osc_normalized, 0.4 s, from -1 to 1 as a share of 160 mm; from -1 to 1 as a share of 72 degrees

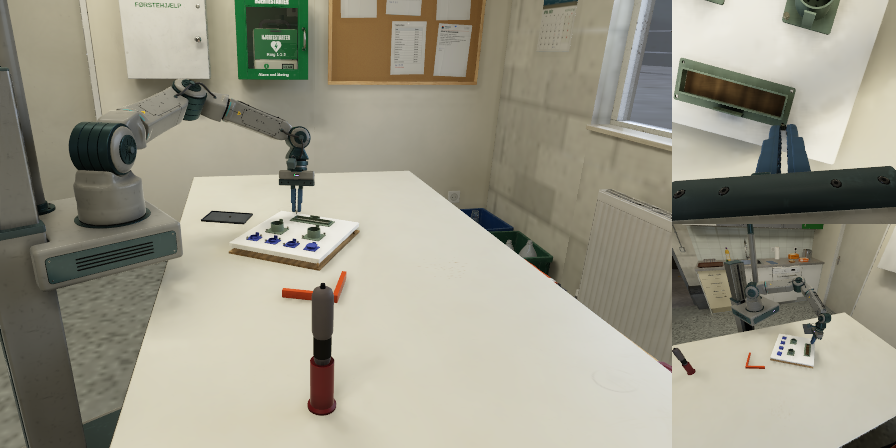R 637 77 59, -15 -17 -98, -75 67 0, 6. Base. Camera -253 -1186 569, 60 72 -34, 77 -64 2

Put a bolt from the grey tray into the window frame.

[0.004, -0.007, -0.031, 0.008, -0.010, 0.000, 1.00, 0.000, 0.000, 0.000]
